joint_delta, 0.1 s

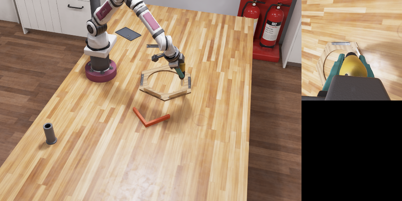R joints 28 34 91 20 68 -72, 456 -99 174, 28 44 -85, 13 -90 -42, 31. Camera 603 -1361 1107, -17 73 -66, 97 25 2

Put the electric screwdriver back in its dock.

R557435579484479522469
